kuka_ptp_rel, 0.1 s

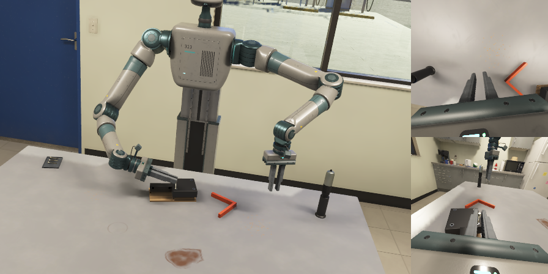R joints 26 27 -47 77 -64 60 -92, 526 -5 104, -8 96 -26, 100 8 -3, 11. L joints 78 63 -105 102 79 -66 65, 538 425 149, 0 0 -100, 38 -92 0, 21. Torso joints 849. Camera 2166 275 1020, -92 -9 -39, -14 99 10

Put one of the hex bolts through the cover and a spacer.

R: PTP_REL {A1 -0.08, A2 0.02, A3 0.01, A4 0.05, A5 -0.02, A6 -0.03, A7 -0.04}
R: GRIP(0.1)
